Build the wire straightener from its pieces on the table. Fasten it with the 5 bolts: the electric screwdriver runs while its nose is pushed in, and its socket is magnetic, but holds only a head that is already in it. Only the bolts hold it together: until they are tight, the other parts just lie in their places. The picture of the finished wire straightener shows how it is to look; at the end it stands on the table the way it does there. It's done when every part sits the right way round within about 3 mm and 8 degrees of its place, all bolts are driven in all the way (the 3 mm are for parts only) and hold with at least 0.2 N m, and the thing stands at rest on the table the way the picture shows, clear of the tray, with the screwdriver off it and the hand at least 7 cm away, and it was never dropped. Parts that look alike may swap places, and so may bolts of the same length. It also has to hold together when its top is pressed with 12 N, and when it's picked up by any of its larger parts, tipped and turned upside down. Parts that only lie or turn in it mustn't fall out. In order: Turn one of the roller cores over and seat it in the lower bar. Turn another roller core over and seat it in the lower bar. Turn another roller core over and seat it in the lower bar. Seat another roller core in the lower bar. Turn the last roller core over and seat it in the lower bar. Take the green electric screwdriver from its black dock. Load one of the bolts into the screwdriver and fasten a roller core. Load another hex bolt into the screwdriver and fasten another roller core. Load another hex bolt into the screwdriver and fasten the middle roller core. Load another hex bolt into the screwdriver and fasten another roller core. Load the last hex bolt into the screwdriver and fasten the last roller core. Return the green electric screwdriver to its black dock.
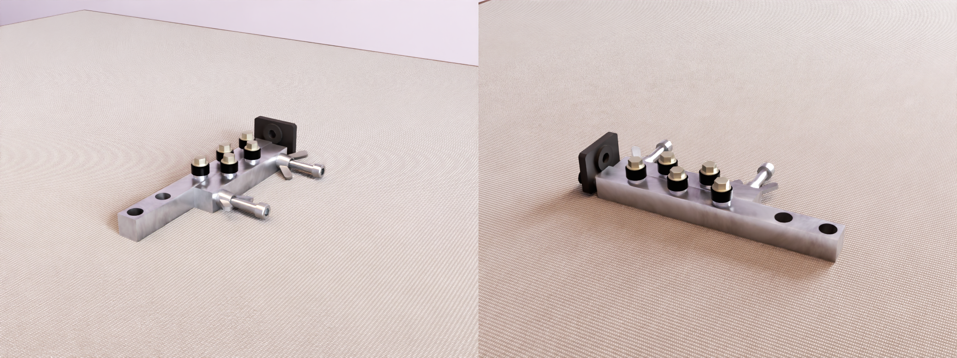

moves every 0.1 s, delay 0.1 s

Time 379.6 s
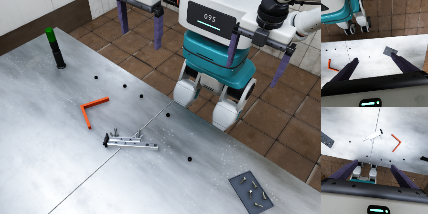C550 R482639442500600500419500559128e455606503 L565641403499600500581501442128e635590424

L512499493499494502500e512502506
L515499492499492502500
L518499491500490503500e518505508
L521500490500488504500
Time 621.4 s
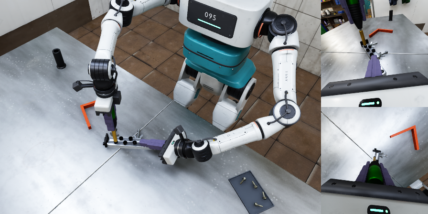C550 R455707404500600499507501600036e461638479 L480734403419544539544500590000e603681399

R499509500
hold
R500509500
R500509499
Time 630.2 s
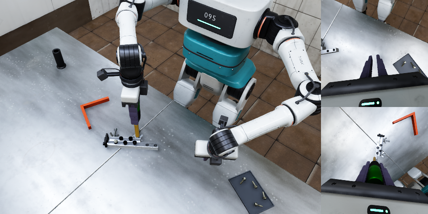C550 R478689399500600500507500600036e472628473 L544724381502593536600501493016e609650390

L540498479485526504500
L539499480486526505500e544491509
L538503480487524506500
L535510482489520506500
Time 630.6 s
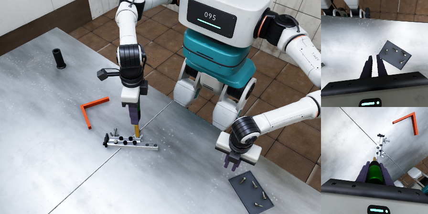C550 R478689399500600500507500600036e472628473 L564723371505600509587500450016e627646393

L529520486493514505500
L520525491496509503500
L510522496
L503515499500501500500
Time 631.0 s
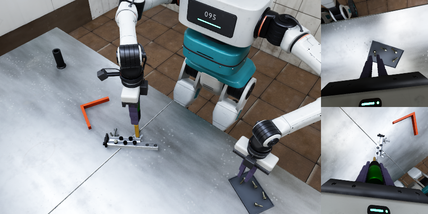C550 R478689399500600500507500600036e472628473 L575732366499600498576500434016e642648399

L500507499
hold
L500500500
hold
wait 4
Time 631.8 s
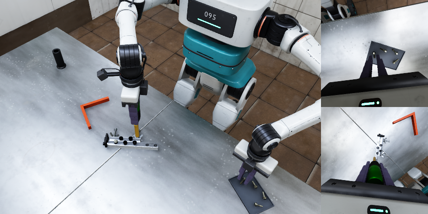C550 R478689399500600500507500600036e472628473 L575735365499600499575500434016e642649399

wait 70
L500502500
L499506500500501500500
L499509500501501500500
L500511500501501500500
L500511500501501500500
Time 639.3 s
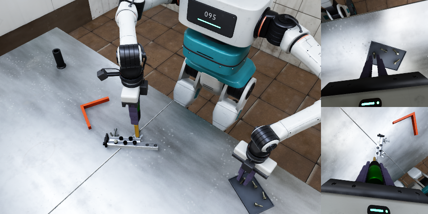C550 R478689399500600500507500600036e472628473 L575737365499600499575500434016e641650398

L500509500
L500507500
hold
hold
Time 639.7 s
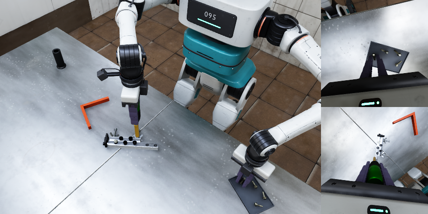C550 R478689399500600500507500600036e472628473 L575741365499600500574501433016e640651398

R500499500 L500502500500500500484
hold
hold
hold
hold
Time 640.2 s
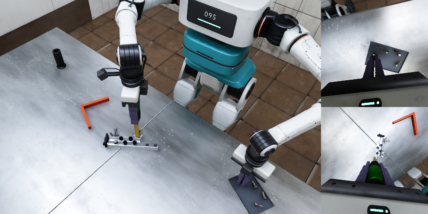C550 R478689399500600500507500600036e472628474 L575741365500600500574500433005e640651398

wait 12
L500500501
L500494501
L499486500
L497475501501497499500
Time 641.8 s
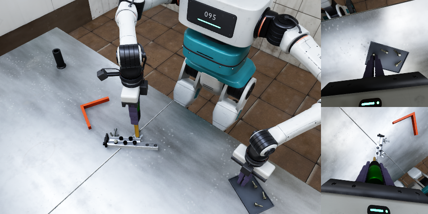C550 R478689399500600500507500600036e472628474 L575740365499600500574501433004e640651398

L494469504504494497500
L485470507508488494500
L477476510511482492500e461491486
Re502500500 L470485515514479491500
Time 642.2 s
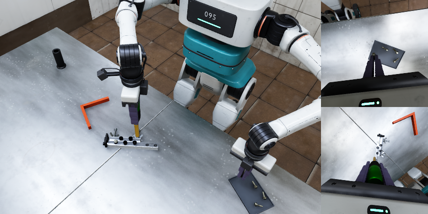C550 R478689399500600500507500600036e472628474 L572728367503600506581501441004e636648396

Re503504500 L467494518516477492500
Re504507500 L465499518517476493500
Re504505500 L463499516517476495500
L463500517517476498500e464513499
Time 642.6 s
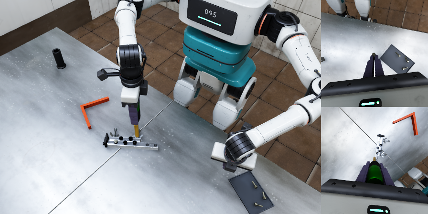C550 R478689399500600500507500600036e471627474 L558724374509594532596500472004e615648391

L463501517518476499500
L461500515517476501500
L460502514517476502500
L459500513517476504500
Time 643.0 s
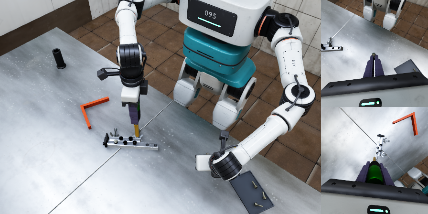C550 R478688399500600500507500600036e472627474 L543724380498583555600500504004e599655391

L459500514517475506500
L460499512517475507500
L460499510516476509500e514521501
L458498510515476511500
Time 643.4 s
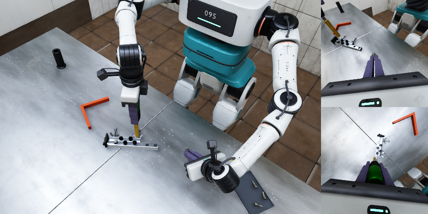C550 R478689399500600500507500600036e472627474 L525724386470565569592500540004e595664394

L458497509514475512500
L457495508513475513500
L458496508512476514500
L460497508509478513500
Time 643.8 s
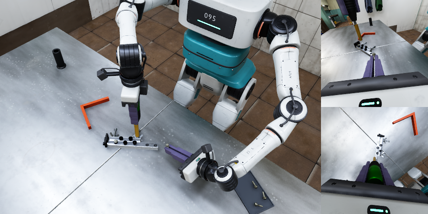C550 R478688399500600500507500600036e472629473 L504723391432539562568500574004e604674395

L463498509507482511500
L466500512504489508500
L469501513501494505500
L476501510500497502500
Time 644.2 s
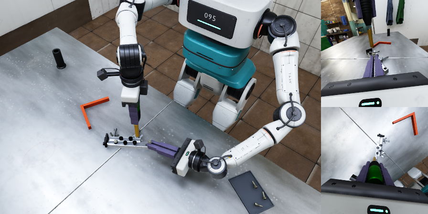C550 R478689399500600500507500600036e472629473 L487723395413520546547500588004e607684400

L484500507
L493500504
hold
hold
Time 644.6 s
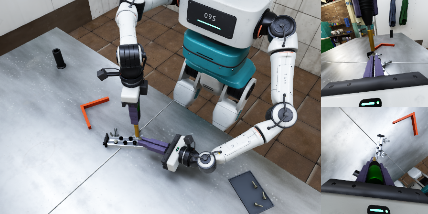C550 R478689399500600500507500600036e472629473 L479723398412518543544500590004e603687401

L500500500
hold
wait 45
L498500501
L495500502
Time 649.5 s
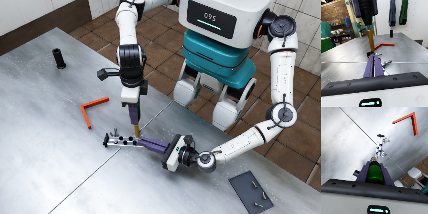C550 R478689399500600500507500600036e472629473 L479723398412519543544500590004e603687401

L493498502
L495494501
L498492500
L500493500
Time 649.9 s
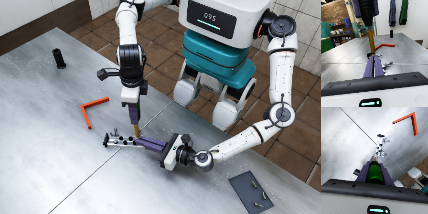C550 R478689399500600500507500600036e472629473 L477722399412519544544500590004e601686401

L500492500
L499490500
L499491500
L498494500
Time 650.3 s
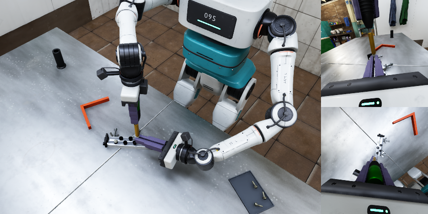C550 R478688399500600500507500600036e472628474 L477720399412520543544500590004e602685400

L499496499
L501497499
L502497500
L501498501
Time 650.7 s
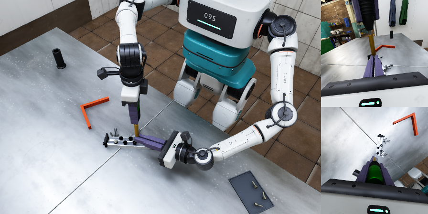C550 R478688398500600499507501600036e472628474 L477719399412519544544500590004e602685400

L500500502
L500501501
L500501500
hold
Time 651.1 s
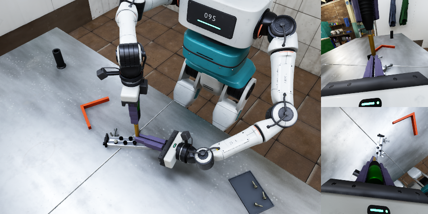C550 R478688399500600500507500600036e472628473 L477719399412519543544500590004e602685400

hold
hold
hold
hold
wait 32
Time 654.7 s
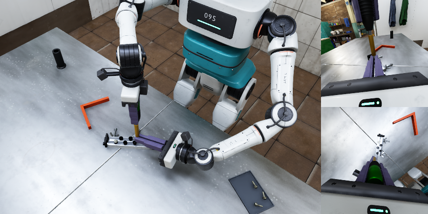C550 R478689399500600500507500600036e472629474 L477719399412519544544500590004e602685401

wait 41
L500500500500500500515
hold
hold
hold
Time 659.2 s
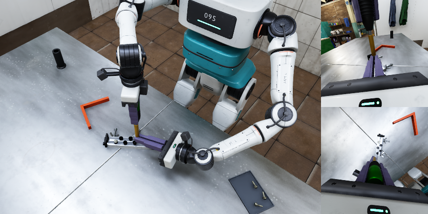C550 R478689399500600500507500600036e472629474 L477719399412519544544500590004e602685401

hold
hold
hold
L503502499
R500498500 L507504497
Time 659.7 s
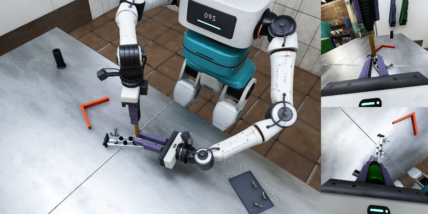C550 R478689399500600500507500600036e472629473 L477719399412519543544500590019e602685401

R496498502 L510505495e505498499
R491497505 L510506496500500500480
R481498509 L507506501499500498500
R472499514 L503505507498500495500
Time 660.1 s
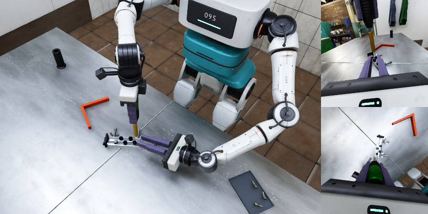C550 R477689399500600500507500600036e471628474 L480721397412519543544500590019e604685401

R468503518 L500505511496500491500
R469508518 L499507512494500487500
R476516513501500500500 L498509510494500486500
R485521507e491507506 L499511507494500488500
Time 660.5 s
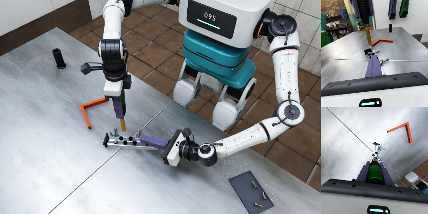C550 R463690406500600499507501600036e460629482 L481724401415533542544500590000e606679398

R493520503 L500513504496500491500
R498514502 L500513503498500495500
R500507501 L500513501
L501512501
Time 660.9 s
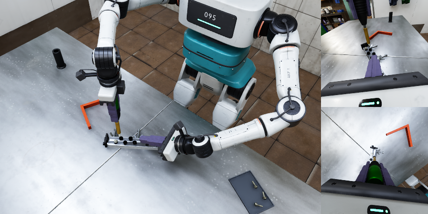C550 R459699408500600500507500600036e457632483 L481730404421546539544499590000e603673395

L501511500
L500510500
L500506500
hold
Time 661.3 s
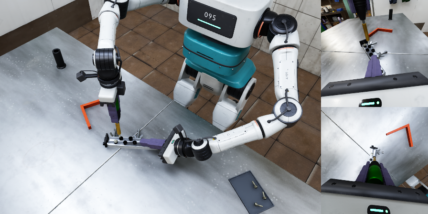C550 R459700408500600500507500600036e457633483 L481734404421546539544499590000e602676397

L501503500499500499500
hold
hold
hold
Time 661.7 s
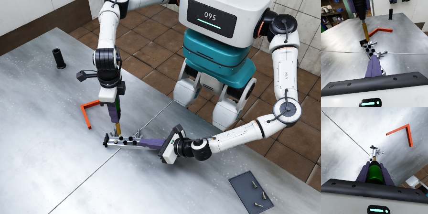C550 R459700408500600500507500600036e457632483 L481734404421546539544500590000e602676397

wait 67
R502500499
R503501498
R502501499
R501501500
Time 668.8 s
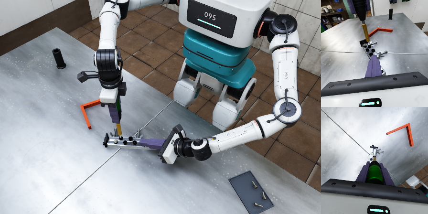C550 R460700408500600500507500600036e458633483 L481734404421546539544500590000e602676397

R500500500
hold
hold
hold
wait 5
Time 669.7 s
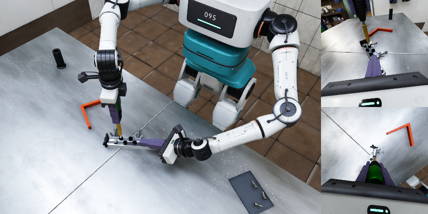C550 R460701408500600500507500600036e458633483 L481734404421546539544500590000e602676397

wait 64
R500500500
R500501500
R499503500
R499504500
R500504500
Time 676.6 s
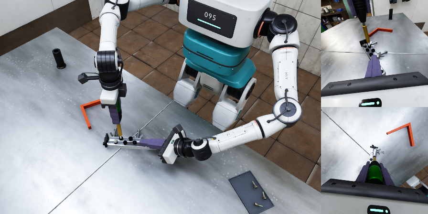C550 R460701408500600500507500600036e458633483 L481734404421546539544500590000e602676397

R500503500
R500503500
R500503500
R500504501
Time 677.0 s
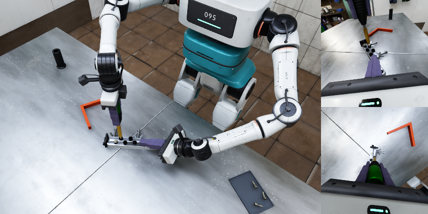C550 R460704408500600500507500600036e457634483 L481734404421546539544500590000e602676397

R500504501
R500503500
R500499500 L500500500500500500500
hold
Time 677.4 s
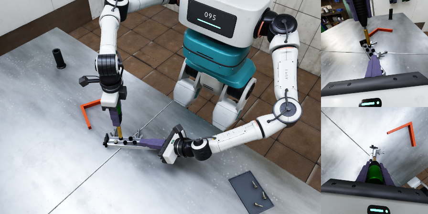C550 R460705408500600500507500600036e457635483 L481734404421546539544500590000e602676397

hold
hold
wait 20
R501501500 L500502500
R501503500 L500504500
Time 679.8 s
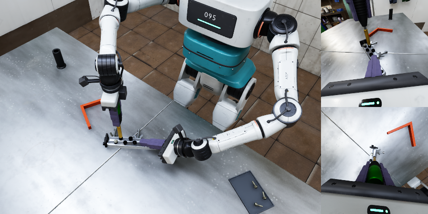C550 R460705408500600500507500600036e457635483 L481734404421546539544500590000e602676397

R501505500 L500507500
R500507500500500500500 L500509500
R500508500 L501511501
R500508499 L502512501
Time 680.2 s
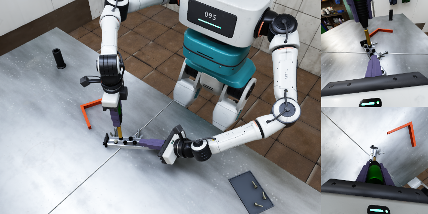C550 R460706408499600500507500600036e457635483 L480734403420545539544500590000e601677397

hold
hold
R499508500
R499508500
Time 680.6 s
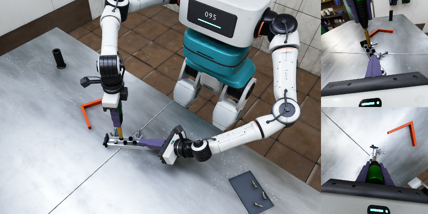C550 R460706408499600500507500600036e457636483 L480734404419544539544500590000e601678397

R499508499
hold
hold
R499508500
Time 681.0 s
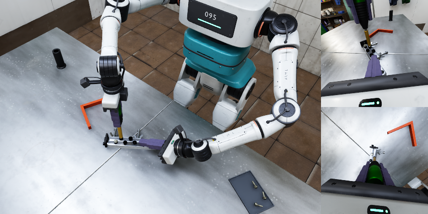C550 R460706408499600500507500600036e457636483 L480734404419544539544500590000e601678397

R499508500
R499509500
hold
R499509499
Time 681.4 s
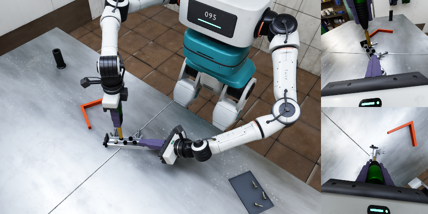C550 R460707408499600500507500600036e457636483 L480734404419544539544500590000e601678397

hold
R499509500
R499510500
hold
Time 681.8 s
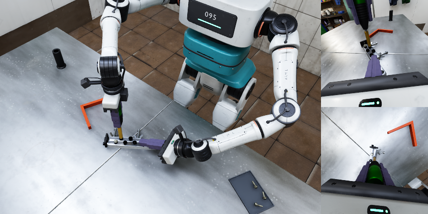C550 R460707408499600500507500600036e457636483 L480734404419544539544500590000e601678397

R498510499
hold
R499511500
hold
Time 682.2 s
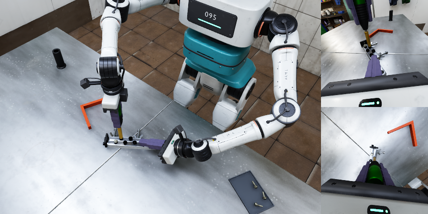C550 R460707408500600500507500600036e457637483 L480734404419544539544500590000e601678397

hold
R498511499
hold
hold
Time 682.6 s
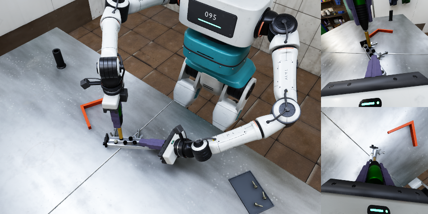C550 R460708408500600500507500600036e457637483 L480734404419544539544500590000e601678397

hold
R499501498 L499502499500500500500
hold
R499502499500500500500
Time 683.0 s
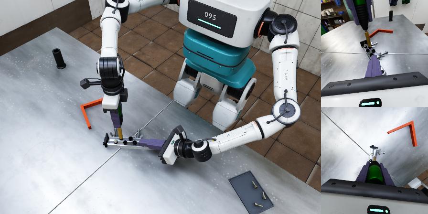C550 R460707408500600501507499600036e457636483 L480734403419543539544500590000e602678398

hold
hold
hold
hold
